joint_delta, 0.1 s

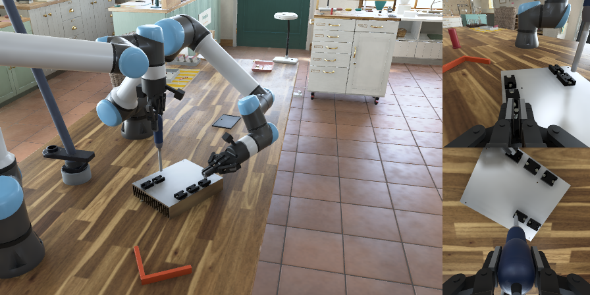R joints 40 -1 103 101 90 40, 335 -9 264, 0 -1 -100, 0 -100 1, 34. L joints 9 41 88 63 33 21, 502 8 94, -62 -75 -22, -77 64 0, 6. Camera 802 -1122 781, -20 87 -46, 97 22 0

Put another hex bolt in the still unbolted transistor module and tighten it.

R500500499499500500490 L502499502502498502498
